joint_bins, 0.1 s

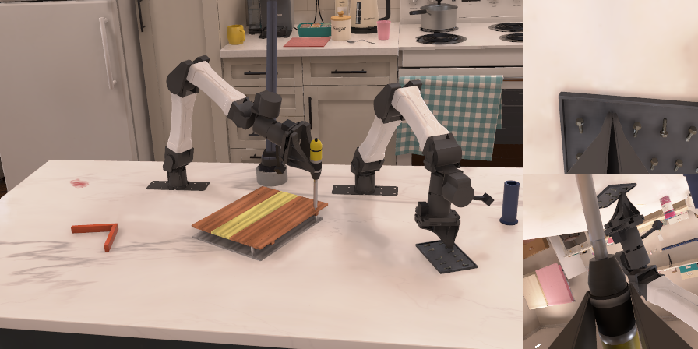R joints 59 14 105 -11 84 7, 317 182 939, 39 87 -31, -88 45 15, 32. L joints -30 36 81 64 85 -104, 416 536 776, 2 -8 -100, 96 27 0, 1. Camera 2036 417 1634, -90 -20 -38, -19 98 -6

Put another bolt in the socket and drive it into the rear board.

132 123 141 112 133 123 93 128 128 128 128 128 128 0
